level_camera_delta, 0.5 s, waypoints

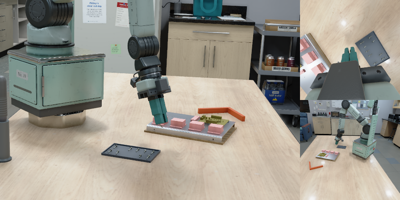R 51 412 1417, 28 92 -28, -68 -1 -73, 6. Camera 502, 1 24 97, 100 -4 0

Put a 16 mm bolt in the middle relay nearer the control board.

R549498549515428533494
